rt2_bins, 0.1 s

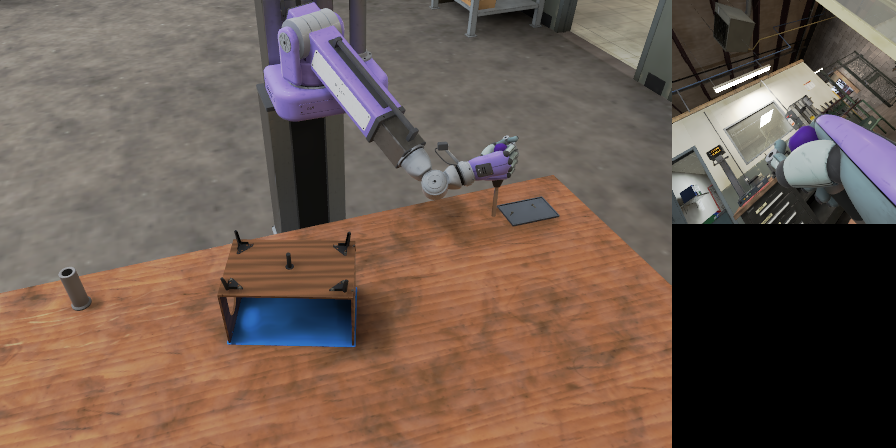R 514 409 259, -46 88 10, 83 39 40, 0, tips 36 65 101, 19 31 73, 5 29 74, -8 26 69, -20 27 68. Base. Camera 1567 -364 1031, -74 20 -64, 29 96 -3

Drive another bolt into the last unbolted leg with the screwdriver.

0 121 143 124 128 132 138 255 128 128 128 128 128 128 128 128 128 128 128 128 128 128 128 128 128 128
